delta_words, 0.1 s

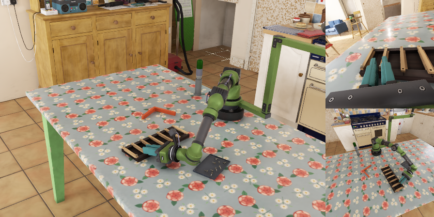R -51 776 1218, -83 20 52, 54 0 84, 13. Camera 814, 1 43 90, 100 -2 0

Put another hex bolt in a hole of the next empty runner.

R right 1 up 5 tipaway 0
